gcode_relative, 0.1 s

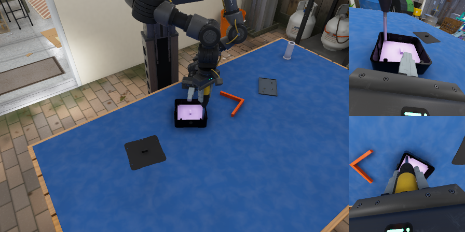R 576 -9 172, 1 0 -100, 35 -94 0, 36. L 441 -21 59, 83 -52 -21, -53 -85 1, 0. Base. Camera 1324 -397 873, -68 23 -70, 33 94 -2

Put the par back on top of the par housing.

T1 G91 G1 X0.5 Y0.0 Z16.7 A0.0 B0.0 C0.0 S0.2
T2 G91 G1 X-0.4 Y-0.4 Z0.7
